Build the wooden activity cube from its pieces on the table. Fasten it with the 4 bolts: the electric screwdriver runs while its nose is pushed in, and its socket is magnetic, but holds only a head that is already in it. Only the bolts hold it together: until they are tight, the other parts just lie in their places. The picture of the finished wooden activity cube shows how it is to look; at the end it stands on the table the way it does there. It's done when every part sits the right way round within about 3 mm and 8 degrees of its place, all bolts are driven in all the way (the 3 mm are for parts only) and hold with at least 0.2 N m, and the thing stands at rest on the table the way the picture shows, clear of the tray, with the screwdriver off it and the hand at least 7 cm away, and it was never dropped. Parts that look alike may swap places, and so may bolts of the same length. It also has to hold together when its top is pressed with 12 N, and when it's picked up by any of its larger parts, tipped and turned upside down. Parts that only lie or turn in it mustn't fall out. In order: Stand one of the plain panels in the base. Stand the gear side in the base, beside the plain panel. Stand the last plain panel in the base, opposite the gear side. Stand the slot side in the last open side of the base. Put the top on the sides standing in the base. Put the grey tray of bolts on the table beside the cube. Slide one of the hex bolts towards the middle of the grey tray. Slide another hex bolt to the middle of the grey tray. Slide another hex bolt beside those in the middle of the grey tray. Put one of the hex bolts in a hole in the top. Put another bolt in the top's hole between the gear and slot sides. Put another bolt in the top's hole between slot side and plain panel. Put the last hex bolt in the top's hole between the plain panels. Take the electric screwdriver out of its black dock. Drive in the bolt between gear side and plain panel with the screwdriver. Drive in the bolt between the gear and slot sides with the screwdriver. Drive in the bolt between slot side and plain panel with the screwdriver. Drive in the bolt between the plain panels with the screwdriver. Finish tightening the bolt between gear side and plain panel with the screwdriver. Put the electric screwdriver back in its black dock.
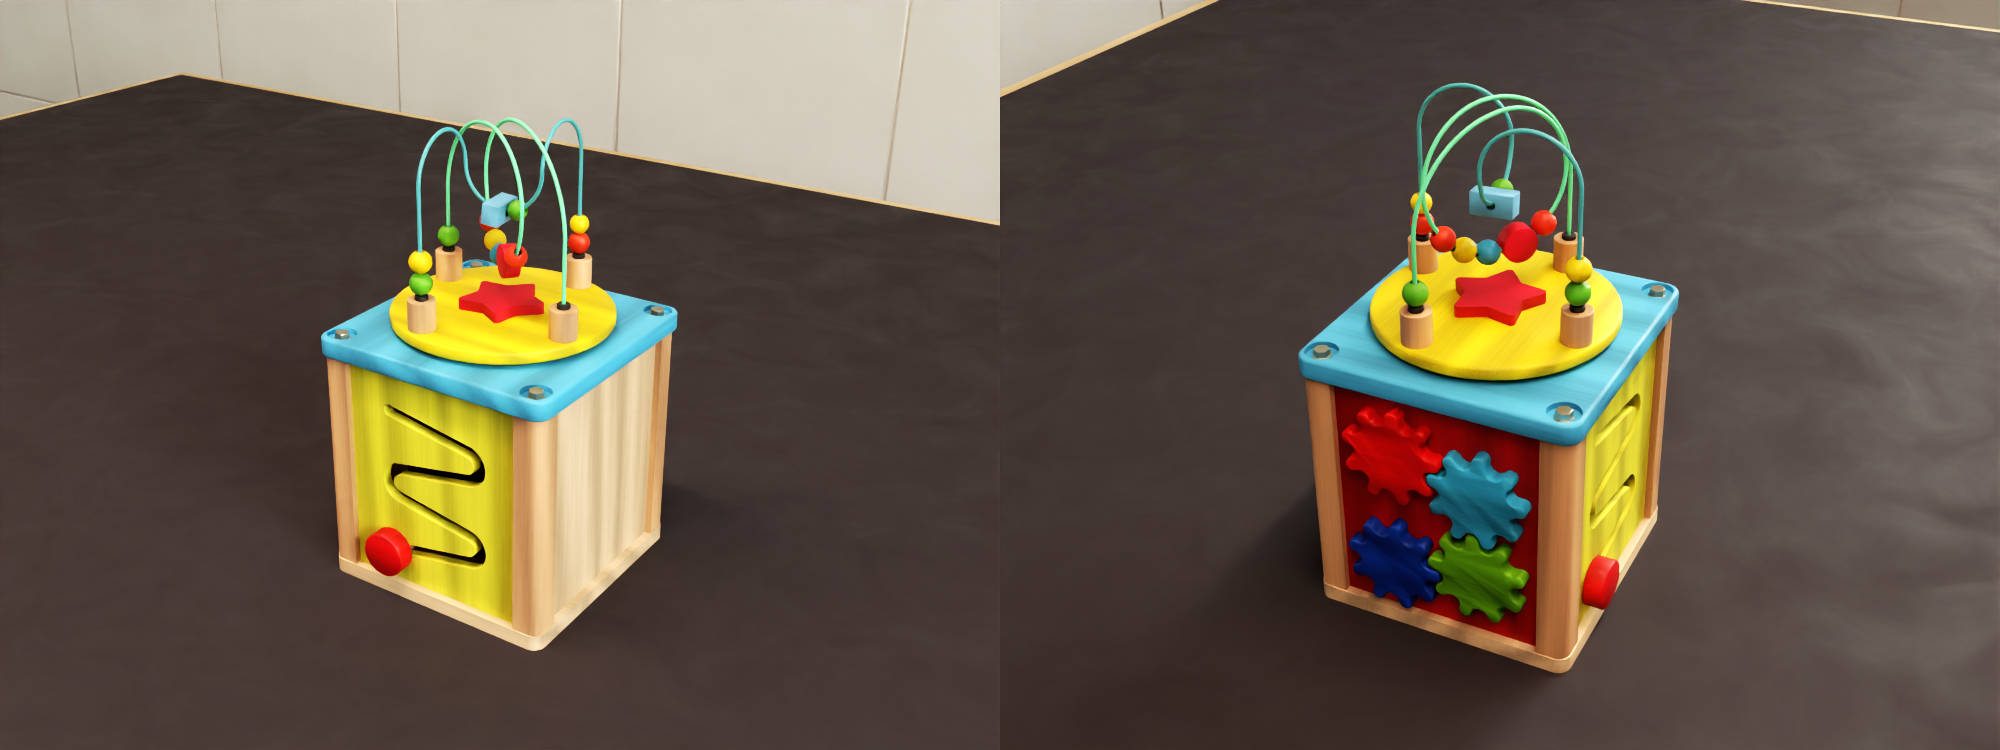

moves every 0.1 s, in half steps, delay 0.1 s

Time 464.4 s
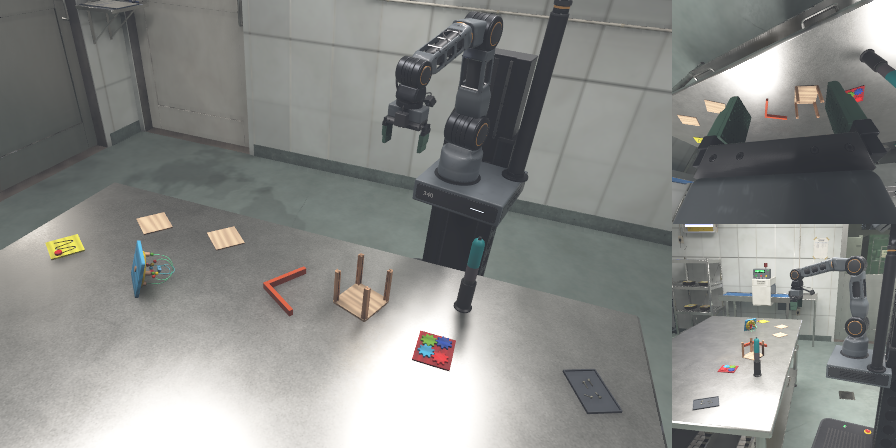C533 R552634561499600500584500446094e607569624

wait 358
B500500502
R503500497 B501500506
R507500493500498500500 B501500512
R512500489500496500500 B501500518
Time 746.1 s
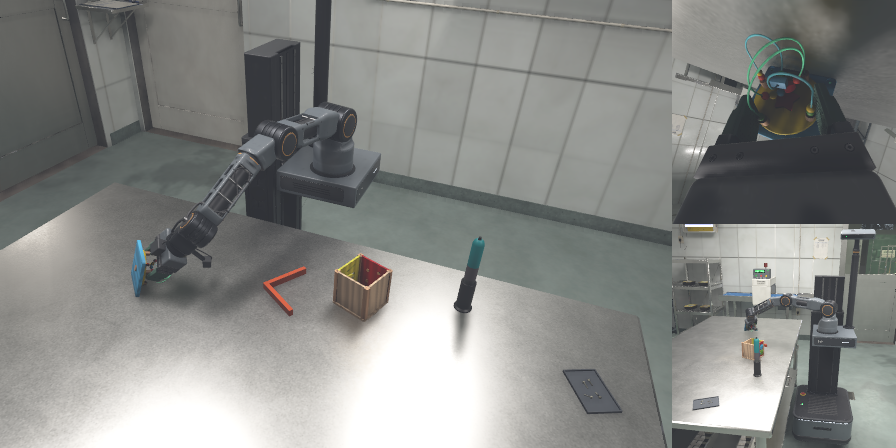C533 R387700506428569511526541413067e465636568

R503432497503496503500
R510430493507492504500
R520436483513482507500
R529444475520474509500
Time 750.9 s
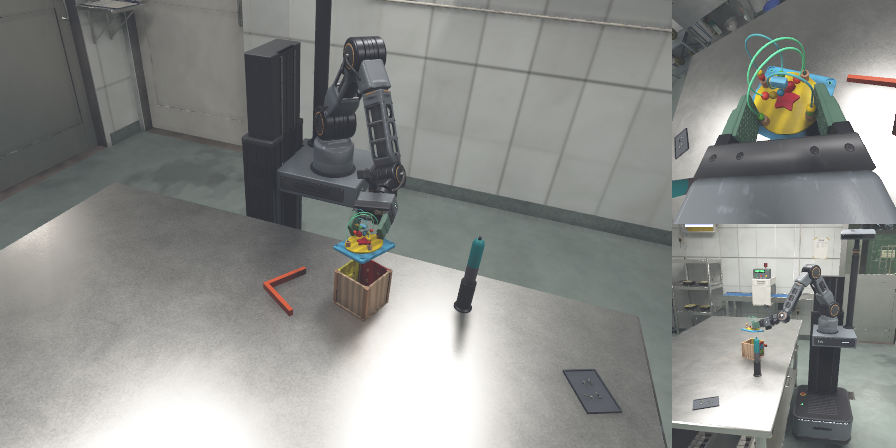C533 R528666501470533411408515537067e523582592

R536534521512478521500
R528540518511482517500
R514542509507490510500
R504542501
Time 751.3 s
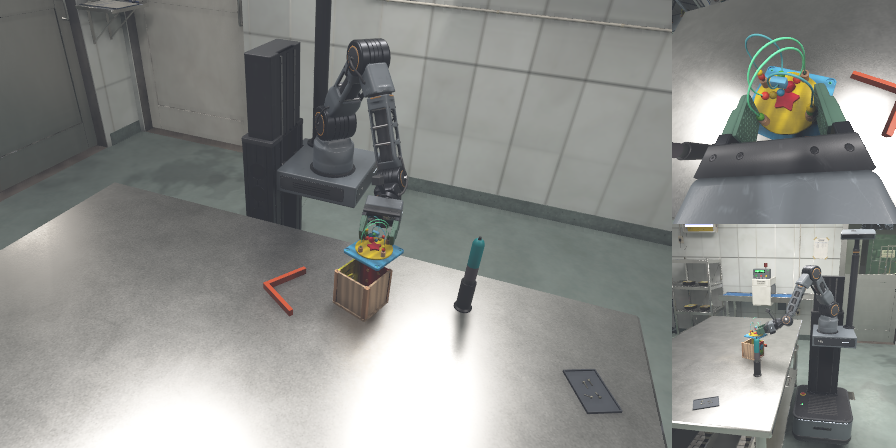C533 R534676504477537410403500525067e526585590

R500538500
R500530500500500500500
R500518500
hold
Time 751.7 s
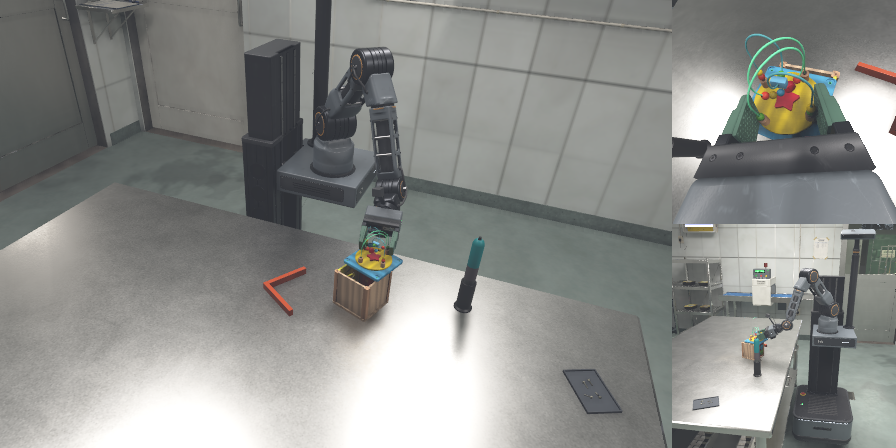C533 R534681504477537410403500525067e528588586

hold
R500498500
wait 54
R497500497
R489502491
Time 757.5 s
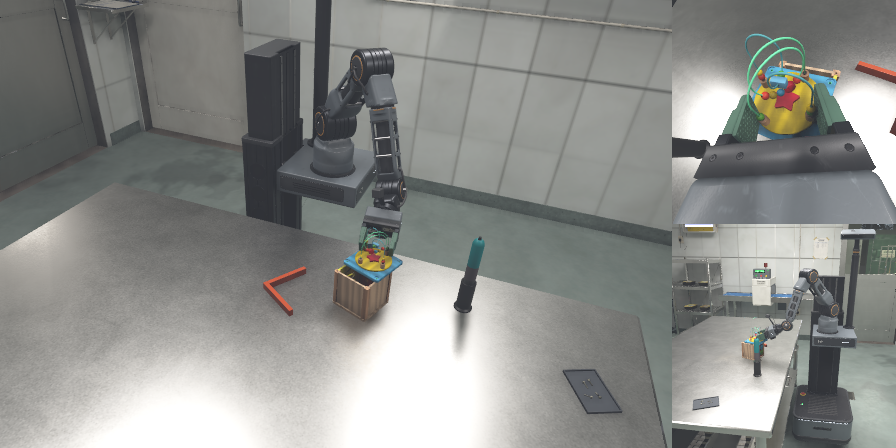C533 R534681504477537410403500525067e528589586

R483504486
R481504483499498501500
R482504484
R482502487
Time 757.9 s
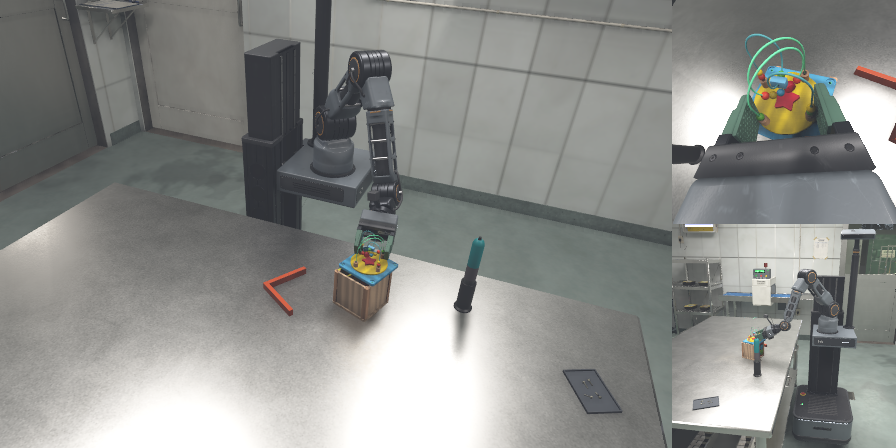C533 R529682500477536410403500524067e526590584

R486504488
R492506494499500499500
hold
R499502501
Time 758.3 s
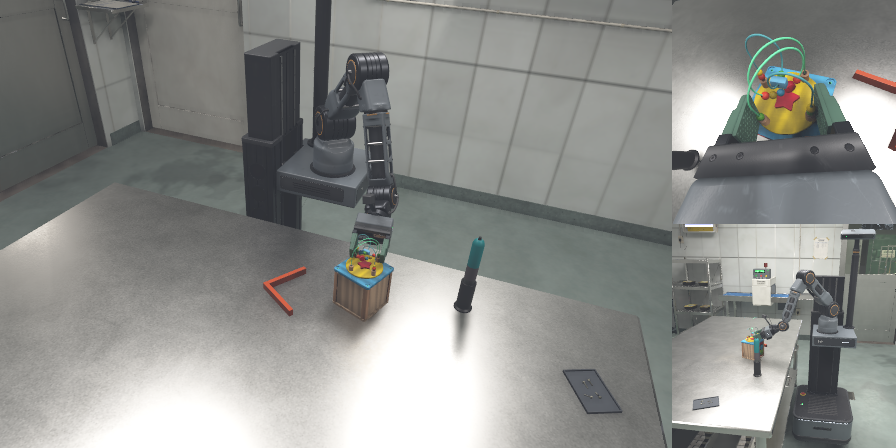C533 R528683499478536409403500524067e525591582

hold
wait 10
R500500500501500501515
hold
hold
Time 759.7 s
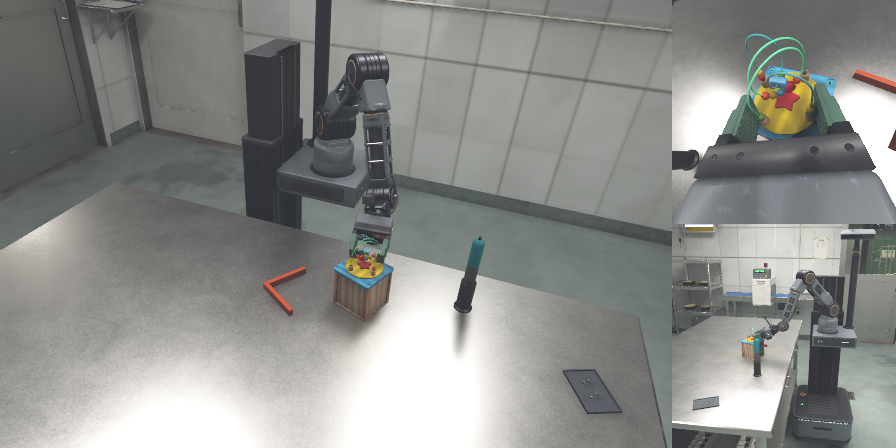C533 R528683499478536410403500524076e525591582

hold
hold
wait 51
R501496504
R503490511500500500512
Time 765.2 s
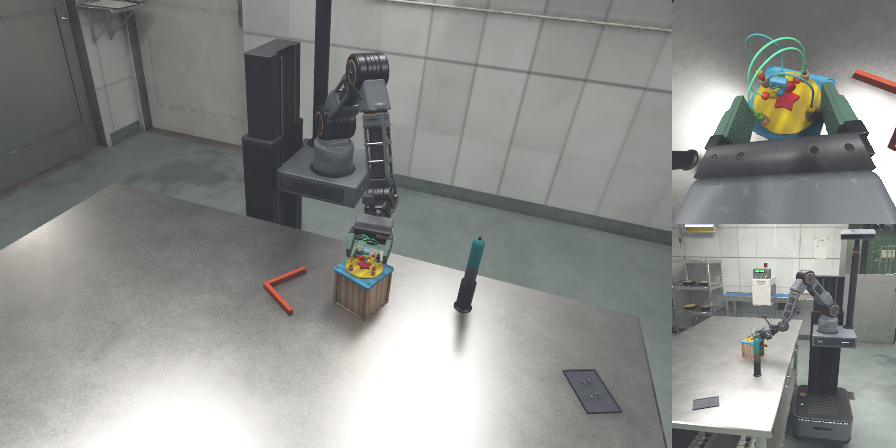C533 R528683499477536410403500524082e525590583

R508480528
R513476548
R516472563500502497500
R514470567499508493500
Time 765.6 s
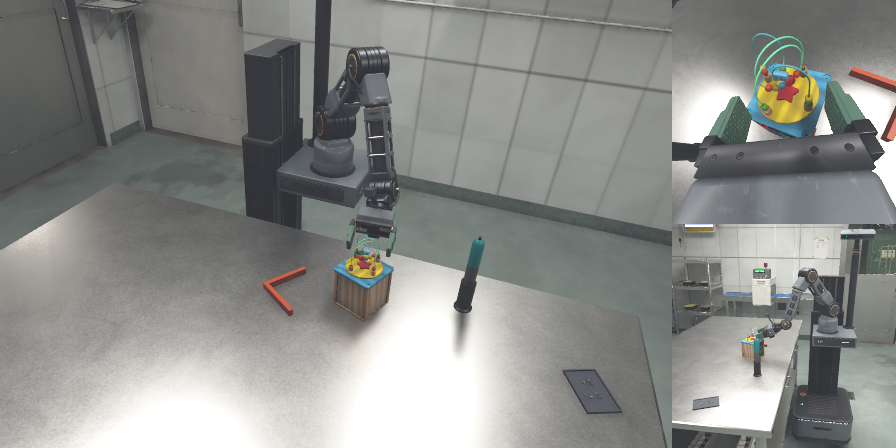C533 R530679507478537410403500524094e525585590

R509472555499518487500
R504480535498526483500
R498486518499532479500
R497488508499532479500
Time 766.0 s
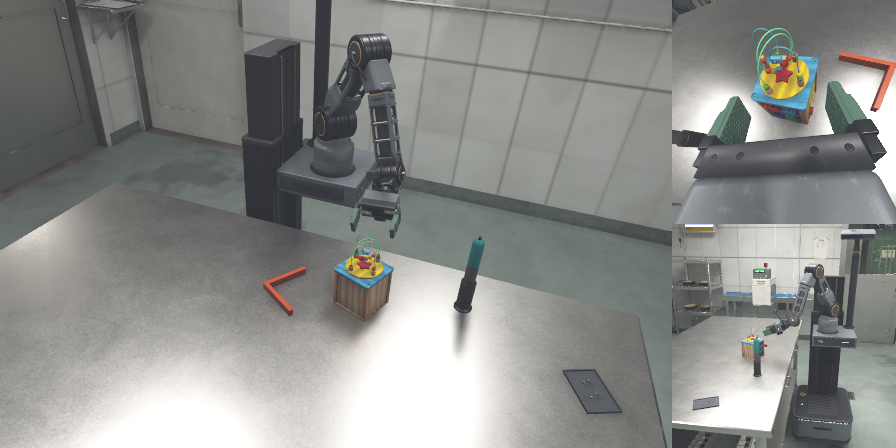C533 R531673517467539414409512540094e527581597

R494488506499532479500
R493488504498532477500
R494488503498534477500
R494486500498534477500
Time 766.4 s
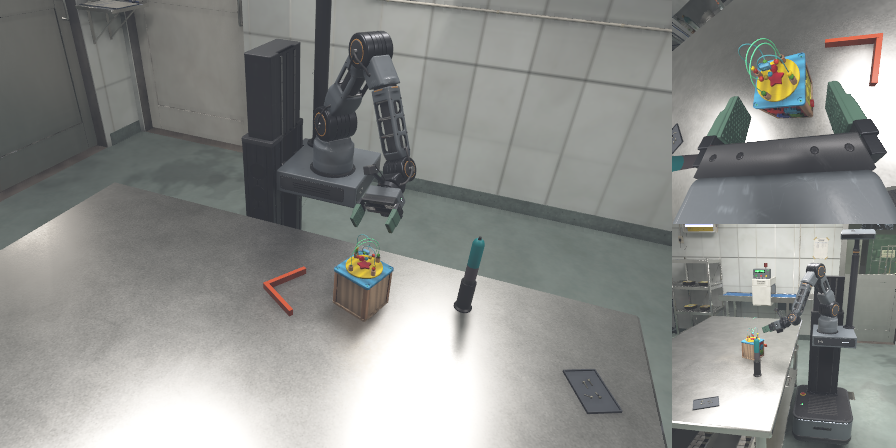C533 R530671518456543421422525558094e527580599

R494486497499532479500
R493488496499532479500
R493488496498532477500
R492488494498532477500
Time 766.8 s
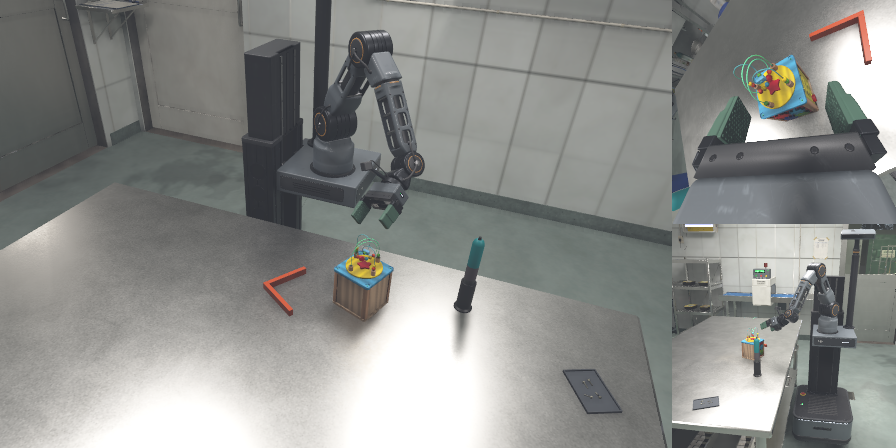C533 R529669517446551433443537574094e527580599

R492486494498532477500
R492486491499532479500
R492486491499532479500
R492486491499532476500
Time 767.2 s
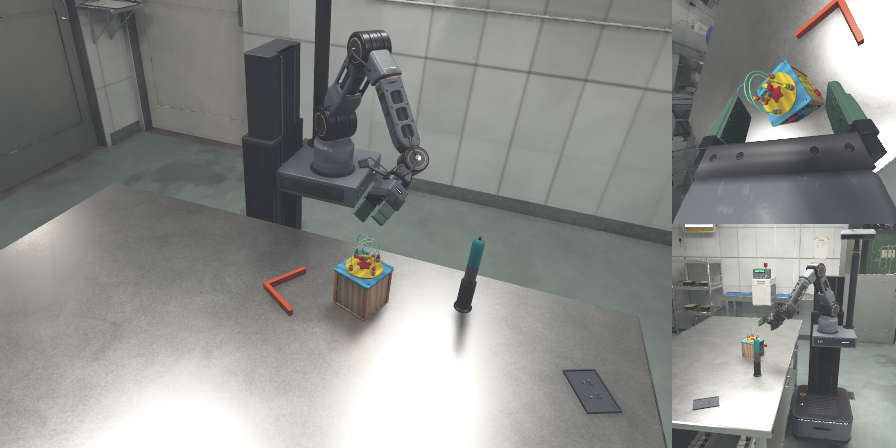C533 R527665516440560447472546584094e526580598

R492486489499532476500
R492486486498532477500
R492488486499532479500
R492488486499534479500
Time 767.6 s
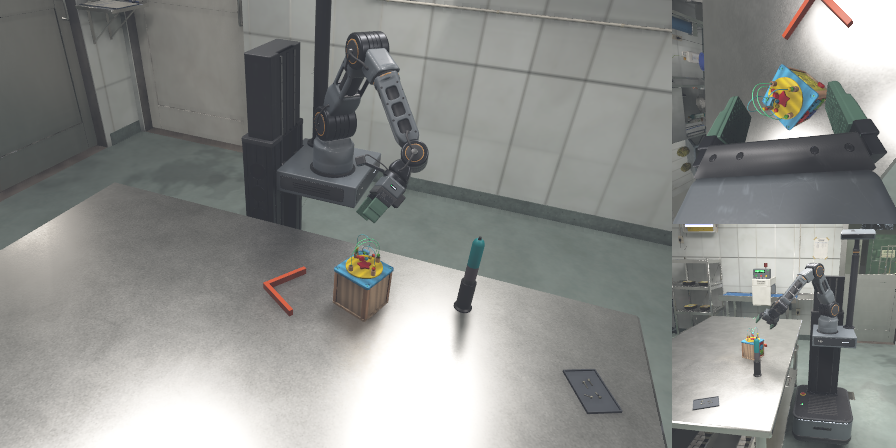C533 R525662513440570461501550587094e524581596

R492490486499532479500
R492490486498532477500
R492488486498532477500
R493488484498532477500
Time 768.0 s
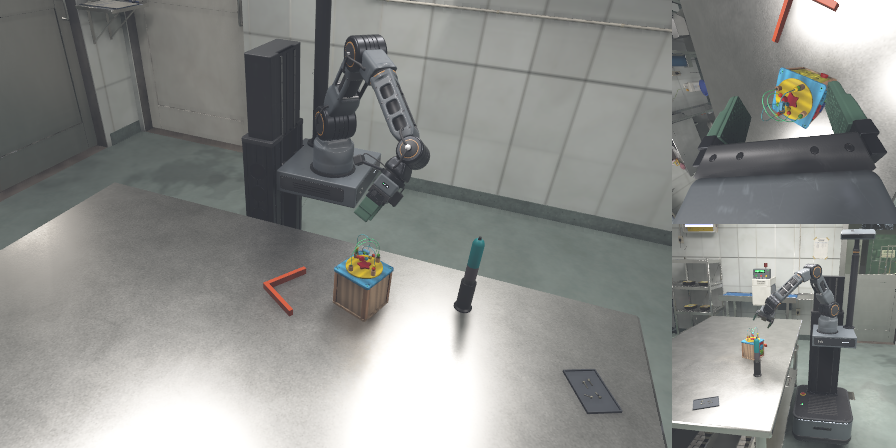C533 R523660510445579474530548582094e522582593

R493490484498532477500
R493490484499532479500
R493488484499532479500
R495488483498532477500
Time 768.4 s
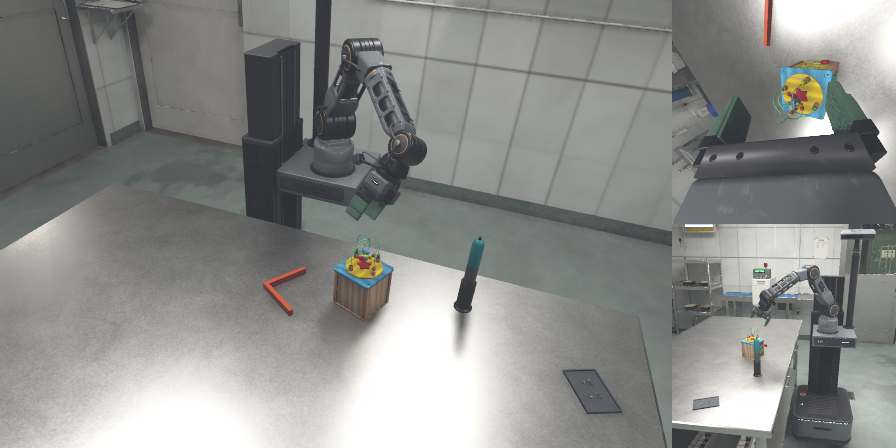C533 R522658506454587485556542572094e520584589

R496490484498532477500
R497492486498532477500
R497492486498532477500
R496490484499532479500
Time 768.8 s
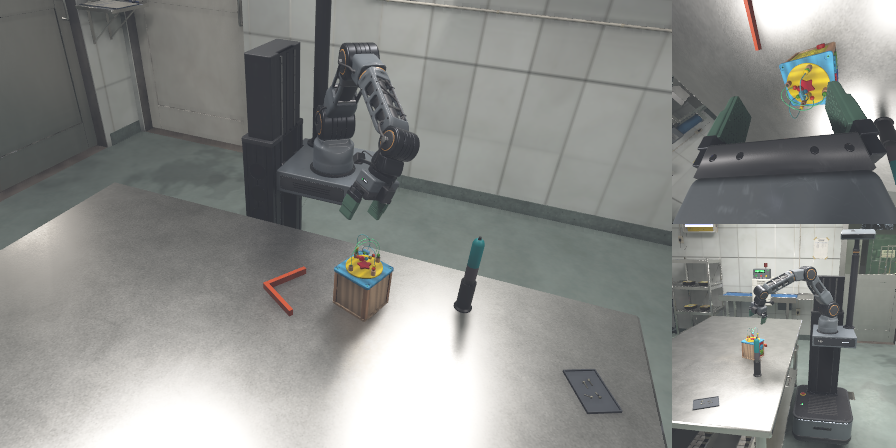C533 R521656503466594493578532555094e518586586

R496492484499532479500
R497494486498532477500
R497494489498532477500
R497492489498532477500
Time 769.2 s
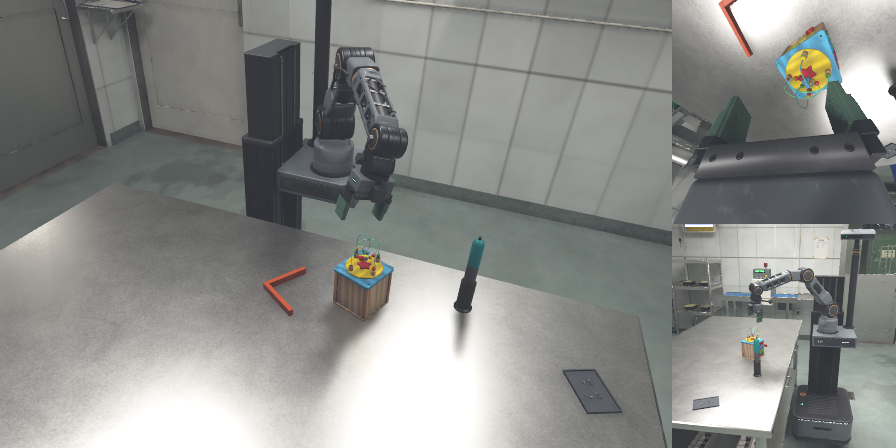C533 R521654500481598498592518534094e515588583

R497494489498532477500
R499494490499530479500
R500494492499526482500
R500496492499518487500
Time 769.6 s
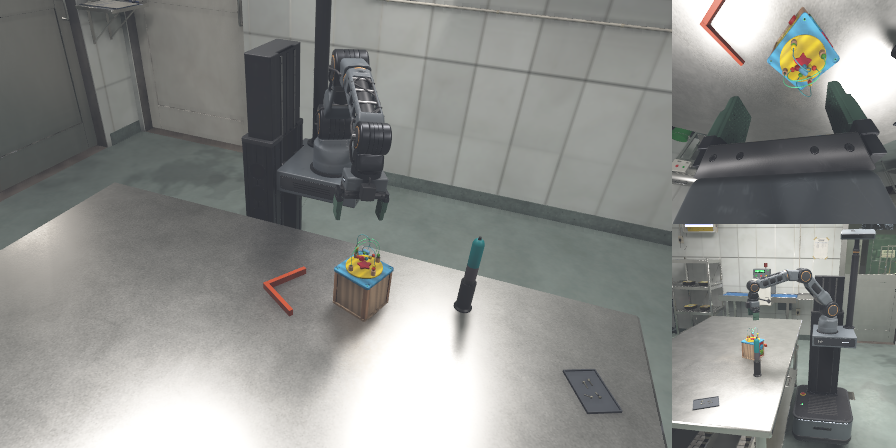C533 R520653498495600500599505515094e512589581

R500498494499510493500
hold
R500500500
R500500500500500500500
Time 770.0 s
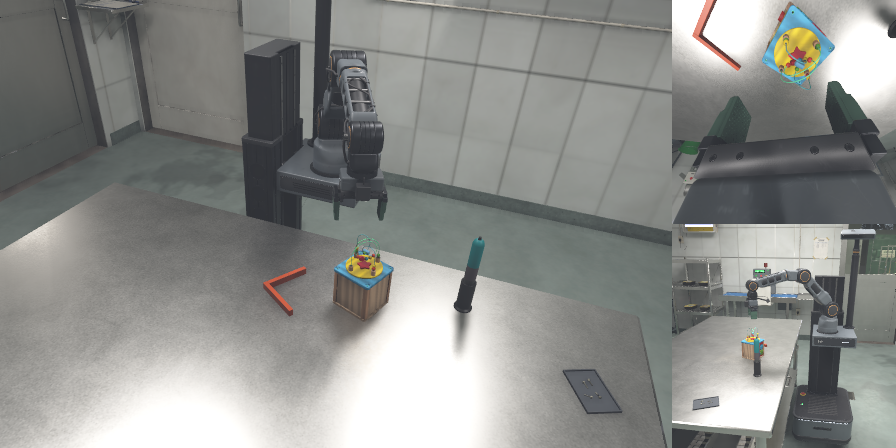C533 R520652497500600499600500508094e511589581

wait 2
B504500500
B511500500
B520500500
B527500500
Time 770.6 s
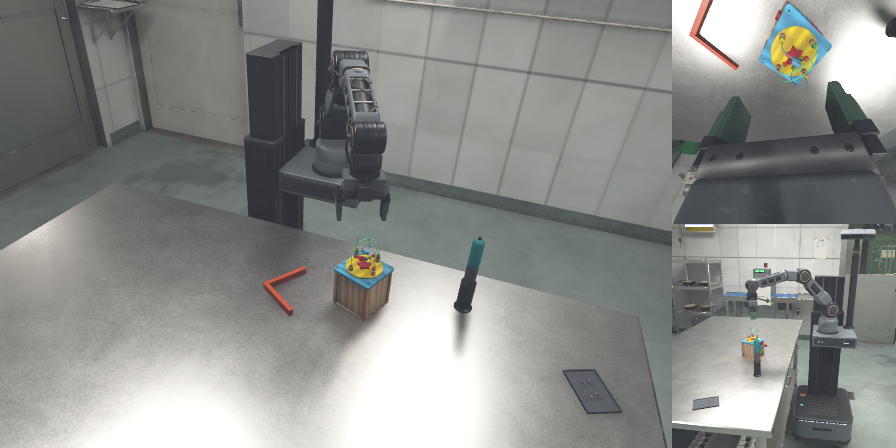C533 R526652495500600499600500508094e515589579

B534500500
B540500500
B547500500
B553500500
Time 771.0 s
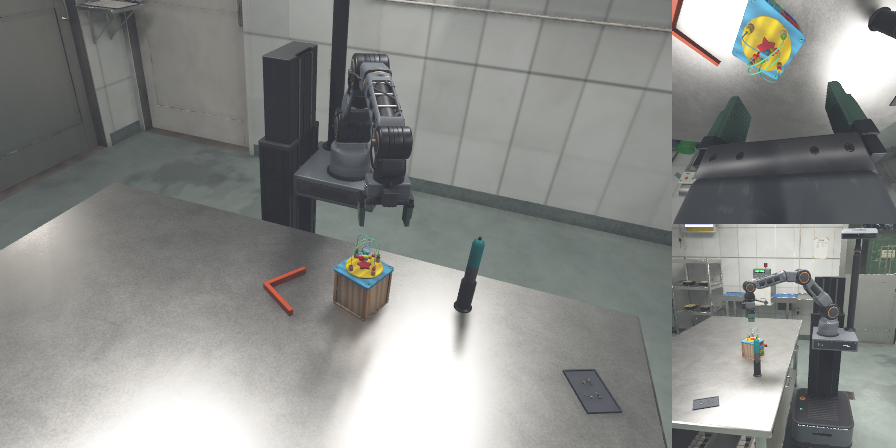C533 R542652489500600499600500508094e531589573

B559500500
R500500500 B563500500
B566500500
B569500500
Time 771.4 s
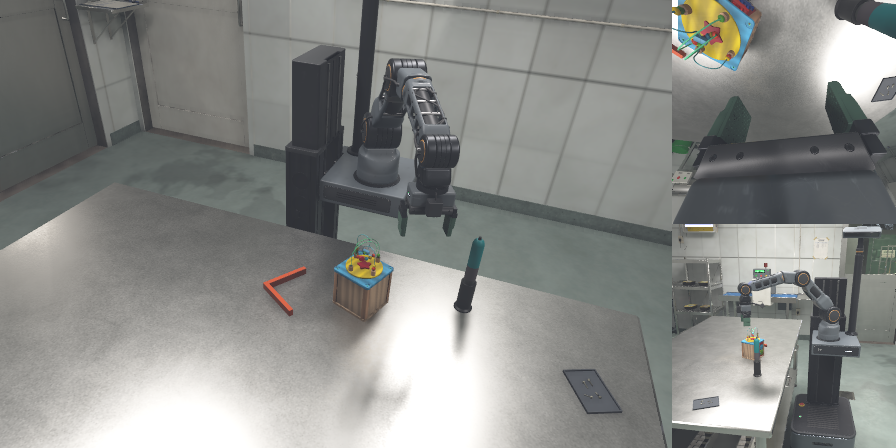C533 R564652481500600499600500508094e555589565

B572500500
B574500500
B574500500
B574500500
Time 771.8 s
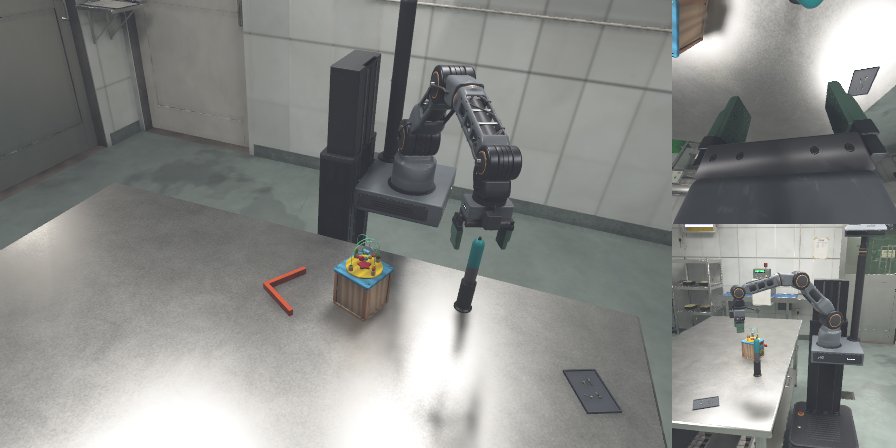C533 R593652470500600499600500508094e584589554

B573500500
B571500500
B567500500
B564500500
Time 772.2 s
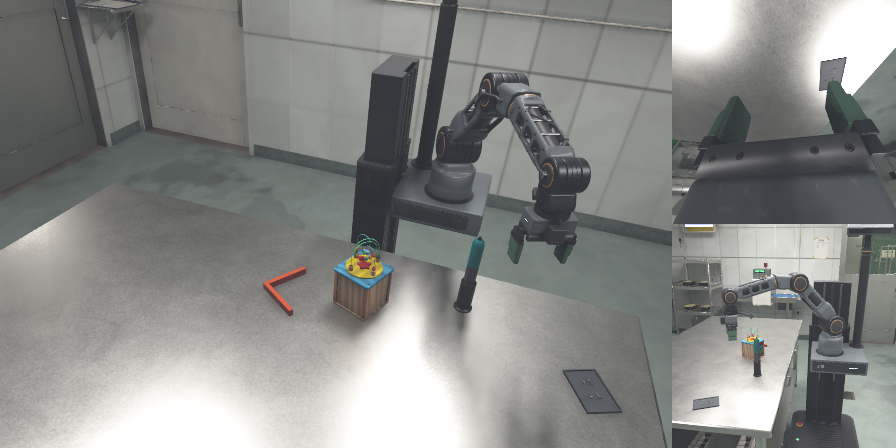C533 R621652460500600499600501508094e613589544

B560500500
B555500500
B550500500
B543500500
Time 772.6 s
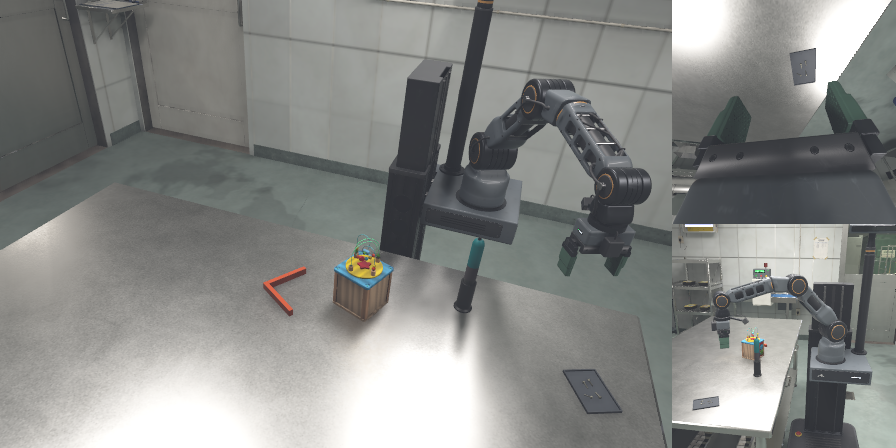C533 R646652451500600499600501508094e635589535

B537500500
B529500500
B522500500
B514500500
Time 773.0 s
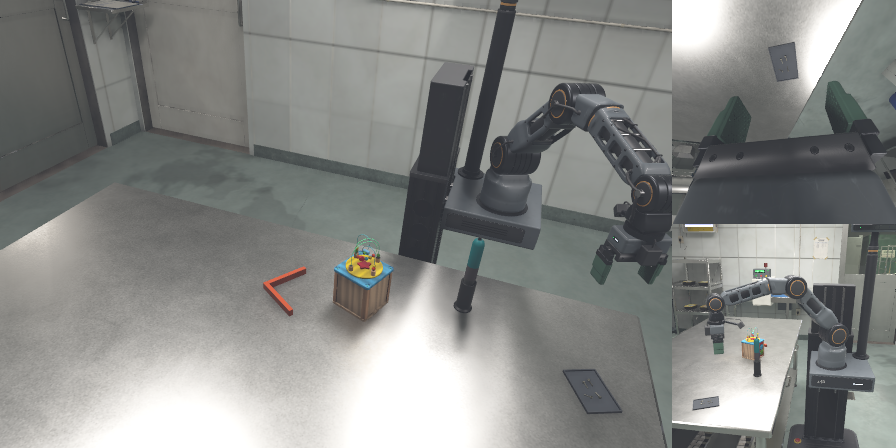C533 R656652447499600499600501508094e647589531

B507500500
hold
hold
hold
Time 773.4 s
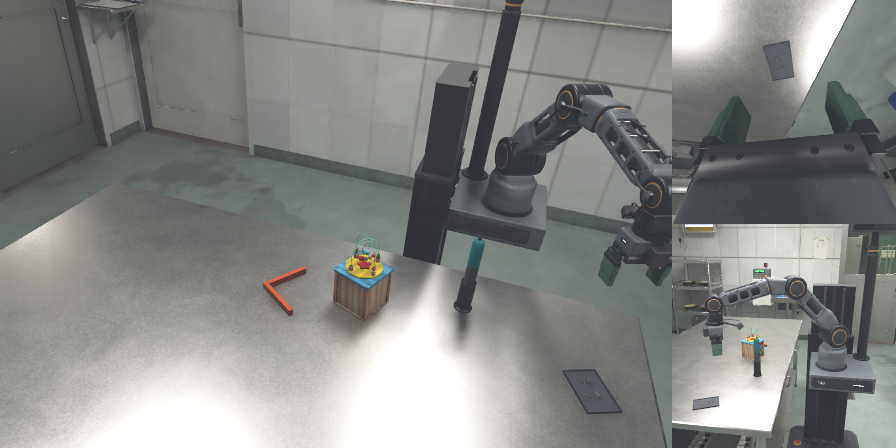C533 R658652447500600499600501508094e649589530

hold
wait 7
R499506499
R497526494
R493550487
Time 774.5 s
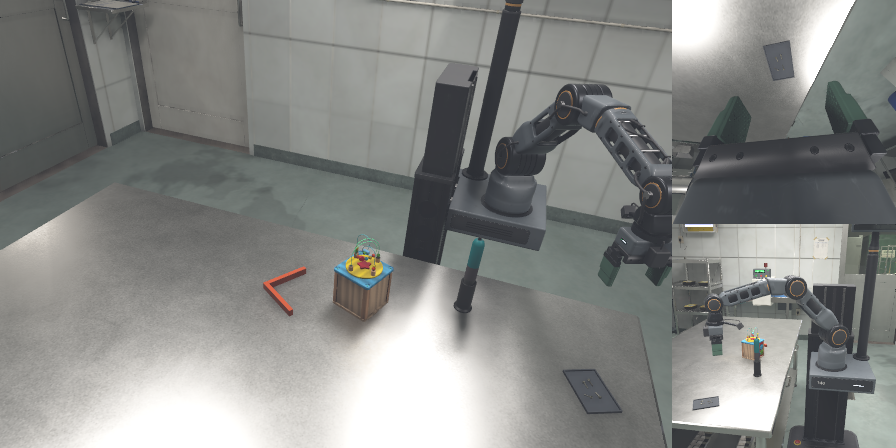C533 R657653447500600499600500508094e649590530

R491576479
R488590476
R489598474
R491598476
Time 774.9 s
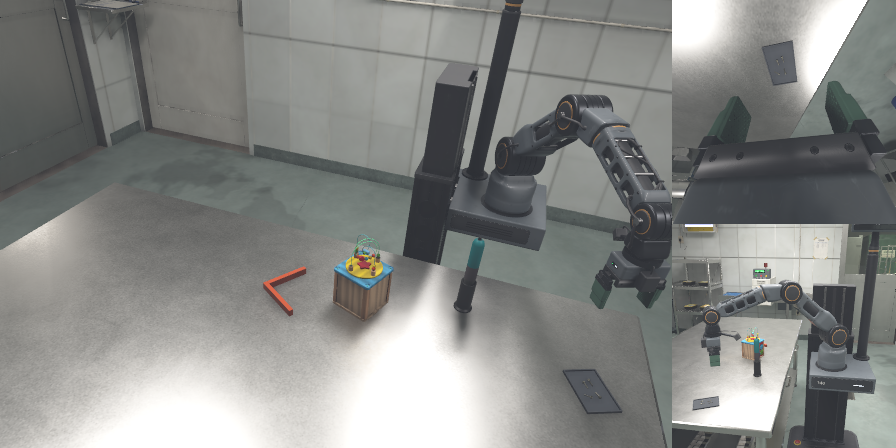C533 R655670442500600500600500508094e648598522

R491598476
R492596477
R491590479
R490578481
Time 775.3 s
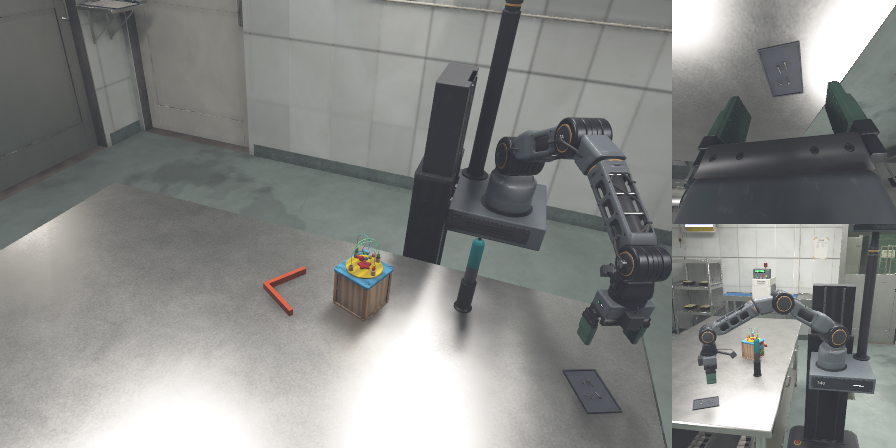C533 R653690437500600500600500508094e648609515

R493560487
R497540491
R499518496
hold
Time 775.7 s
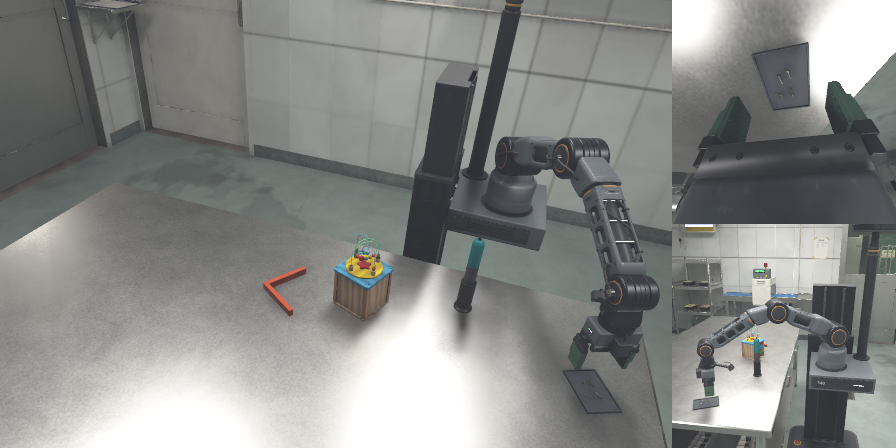C533 R652702435500600500600500508094e648616511

hold
R501500501
hold
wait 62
R500514494
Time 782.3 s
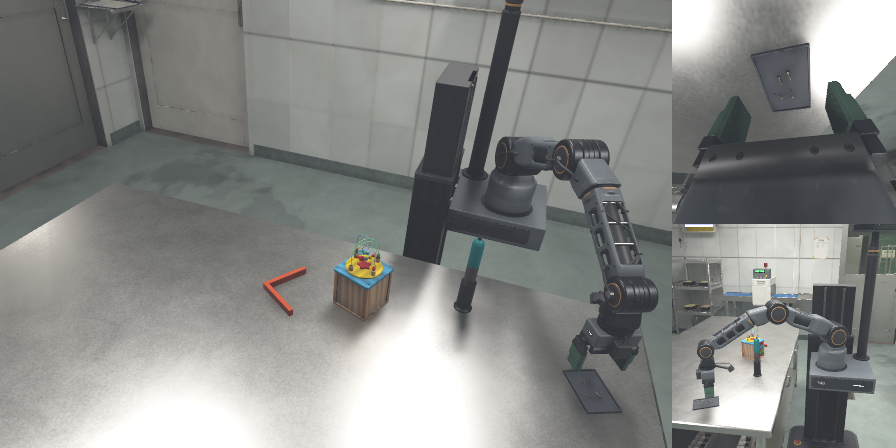C533 R652702435500600499600500508094e648616511

R502532487
R500548480
R500552477
R500546483
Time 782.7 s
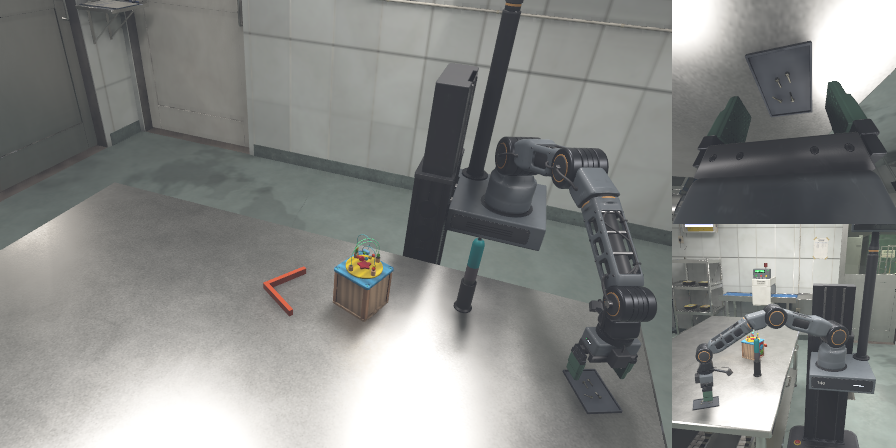C533 R652709432500600500600500508094e648625508

R502534490
R501524496
R503522497
R501516499
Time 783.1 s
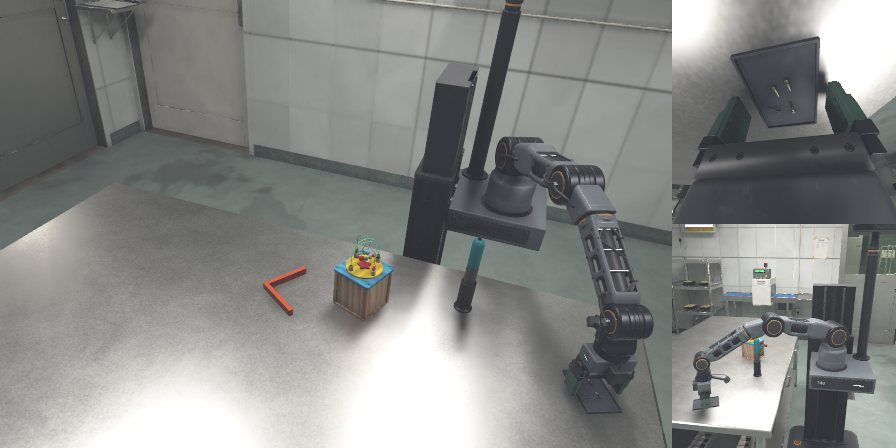C533 R652716430500600499600500508094e648631507

hold
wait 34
R500500500500500500460
R500500500500500500460
R500500500500500500460
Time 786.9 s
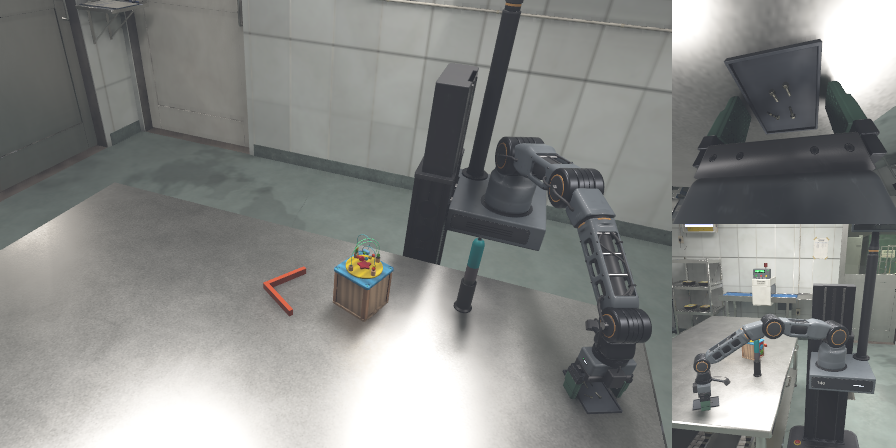C533 R653718430500600499600500508094e648632506

hold
R500500500500500500460
R500500500500500500460
R500500500500500500490
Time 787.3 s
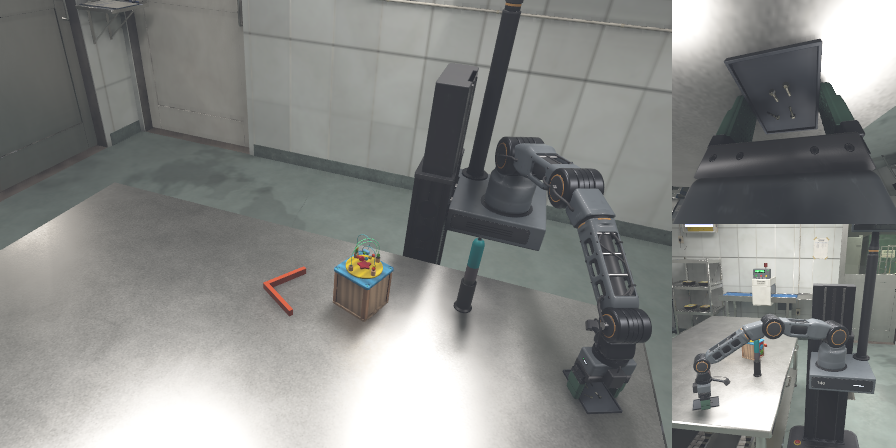C533 R653718430500600499600501508078e648632506

R500500500500500500490
R500500500500500500490
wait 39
R500492500
R499470501
R499444501
R497416500497500500500
R496408504496502499500
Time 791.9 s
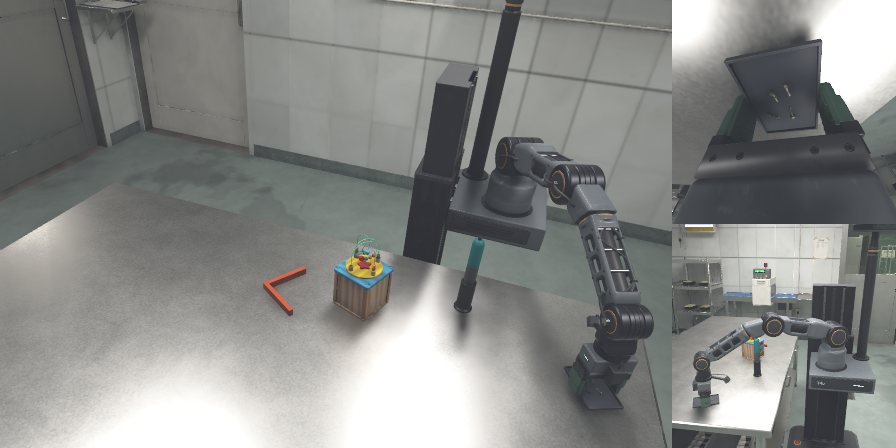C533 R652711430500600499600501508078e648625508

R488398511493504498500
R481394521492506500500
R473394529492510500500
R467398538492514500500
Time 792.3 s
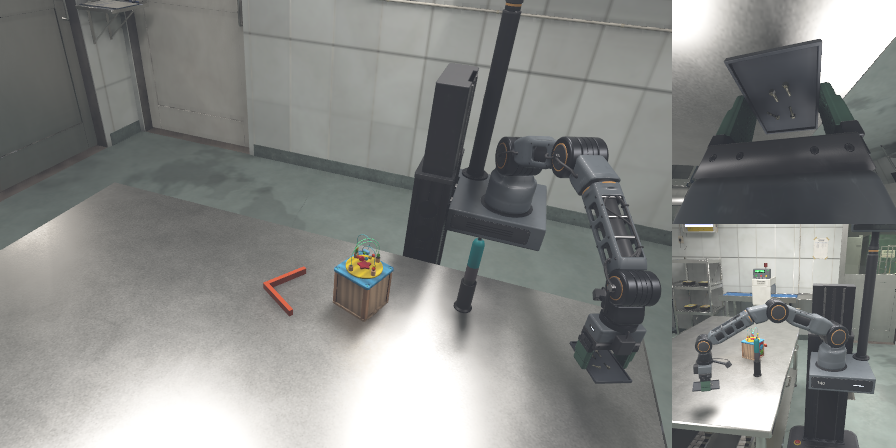C533 R649691433500600494600500505078e646607516

R460404544490516498500
R455410551490518498500
R451416556490518498500
R447424557492520500500
